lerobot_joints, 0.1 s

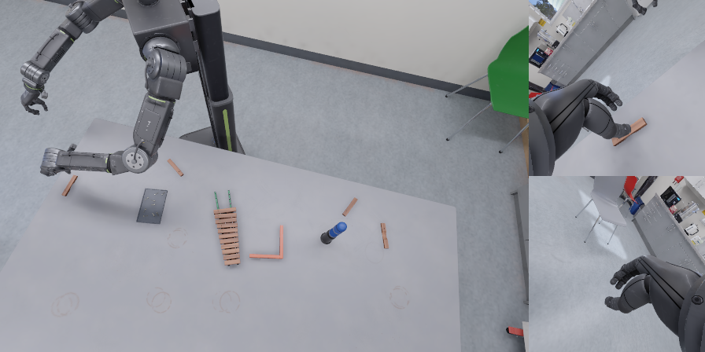R joints 57 27 -74 66 36 -50 47, 650 -158 82, -1 -1 -100, 100 5 -1, 22, tips 12 22 104, 19 57 106, 5 56 106, -8 33 55, -18 32 50. L joints 38 31 -42 75 55 -54 -15, 600 178 84, 0 -1 -100, -80 60 0, 34, tips 13 -16 105, 20 -62 105, 5 -62 106, -9 -34 55, -18 -33 50. Torso joints 783. Base. Camera 76 900 1137, -20 -35 -92, -92 38 5
{"right_j1.pos": 56.7, "right_j2.pos": 27.2, "right_j3.pos": -73.8, "right_j4.pos": 66.4, "right_j5.pos": 36.3, "right_j6.pos": -50.2, "right_j7.pos": 46.9, "right_grip.pos": 27, "right_thumb_x.pos": 12.5, "right_thumb_y.pos": 22.2, "right_thumb_z.pos": 104.4, "right_index_x.pos": 19.4, "right_index_y.pos": 56.5, "right_index_z.pos": 105.7, "right_middle_x.pos": 5.3, "right_middle_y.pos": 56.4, "right_middle_z.pos": 105.6, "right_ring_x.pos": -8.5, "right_ring_y.pos": 33.5, "right_ring_z.pos": 55.3, "right_little_x.pos": -18.0, "right_little_y.pos": 32.5, "right_little_z.pos": 50.2, "left_j1.pos": 38.0, "left_j2.pos": 31.2, "left_j3.pos": -42.5, "left_j4.pos": 75.1, "left_j5.pos": 54.9, "left_j6.pos": -53.9, "left_j7.pos": -15.0, "left_grip.pos": 42, "left_thumb_x.pos": 12.8, "left_thumb_y.pos": -15.9, "left_thumb_z.pos": 104.8, "left_index_x.pos": 19.8, "left_index_y.pos": -62.3, "left_index_z.pos": 105.5, "left_middle_x.pos": 5.2, "left_middle_y.pos": -62.4, "left_middle_z.pos": 105.6, "left_ring_x.pos": -8.7, "left_ring_y.pos": -34.1, "left_ring_z.pos": 55.3, "left_little_x.pos": -17.9, "left_little_y.pos": -32.8, "left_little_z.pos": 49.8, "t1.pos": 783.5, "forward.pos": 0.0, "left.pos": 0.0, "turn_left.pos": 0.0}

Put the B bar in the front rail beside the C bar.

{"right_j1.pos": 56.7, "right_j2.pos": 27.2, "right_j3.pos": -73.8, "right_j4.pos": 66.3, "right_j5.pos": 36.3, "right_j6.pos": -50.2, "right_j7.pos": 46.9, "right_grip.pos": 27, "right_thumb_x.pos": 12.7, "right_thumb_y.pos": 22.8, "right_thumb_z.pos": 104.5, "right_index_x.pos": 19.4, "right_index_y.pos": 56.7, "right_index_z.pos": 105.7, "right_middle_x.pos": 5.3, "right_middle_y.pos": 56.3, "right_middle_z.pos": 105.7, "right_ring_x.pos": -8.5, "right_ring_y.pos": 33.4, "right_ring_z.pos": 55.4, "right_little_x.pos": -17.9, "right_little_y.pos": 32.5, "right_little_z.pos": 50.3, "left_j1.pos": 37.1, "left_j2.pos": 29.7, "left_j3.pos": -43.1, "left_j4.pos": 71.5, "left_j5.pos": 54.9, "left_j6.pos": -51.0, "left_j7.pos": -17.8, "left_grip.pos": 42, "left_thumb_x.pos": 12.9, "left_thumb_y.pos": -15.8, "left_thumb_z.pos": 104.8, "left_index_x.pos": 19.8, "left_index_y.pos": -61.9, "left_index_z.pos": 105.4, "left_middle_x.pos": 5.2, "left_middle_y.pos": -62.4, "left_middle_z.pos": 105.6, "left_ring_x.pos": -8.7, "left_ring_y.pos": -34.1, "left_ring_z.pos": 54.8, "left_little_x.pos": -17.9, "left_little_y.pos": -32.9, "left_little_z.pos": 49.7, "t1.pos": 783.5, "forward.pos": -0.1, "left.pos": 0.0, "turn_left.pos": 0.0}
